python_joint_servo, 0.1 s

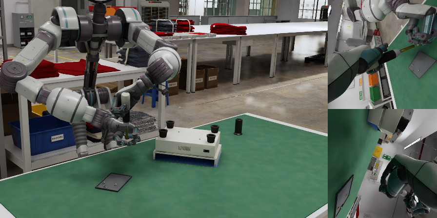R joints 80 44 -97 100 -43 -51 37, 820 -143 125, 91 -37 -17, 39 91 12, 0, tips 24 50 133, 28 65 135, 9 55 85. L joints 99 1 -75 37 120 -69 -134, 905 -214 262, 46 -52 -72, 79 61 7, 0, tips 84 -118 98, 31 -51 100, 7 -52 90. Torso joints 500. Base. Camera 2296 -789 715, -84 47 -26, 48 88 3
right.servo_j([1.389, 0.762, -1.691, 1.748, -0.746, -0.890, 0.654])
right.gripper.move(0.000)
right.move_thumb(0.024, 0.050, 0.133)
right.move_index(0.028, 0.065, 0.135)
right.move_middle(0.009, 0.055, 0.085)
left.servo_j([1.723, 0.014, -1.311, 0.652, 2.099, -1.202, -2.342])
left.gripper.move(0.000)
left.move_thumb(0.084, -0.118, 0.098)
left.move_index(0.031, -0.051, 0.100)
left.move_middle(0.007, -0.052, 0.090)
torso.move(0.500)
base.move(0.000, 0.000, 0.000)

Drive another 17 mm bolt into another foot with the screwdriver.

right.servo_j([1.388, 0.762, -1.692, 1.749, -0.747, -0.890, 0.654])
right.gripper.move(0.001)
right.move_thumb(0.025, 0.051, 0.133)
right.move_index(0.028, 0.063, 0.134)
right.move_middle(0.009, 0.054, 0.086)
left.servo_j([1.725, 0.012, -1.313, 0.650, 2.099, -1.206, -2.337])
left.move_thumb(0.083, -0.118, 0.098)
left.move_index(0.031, -0.051, 0.093)
left.move_middle(0.008, -0.053, 0.084)
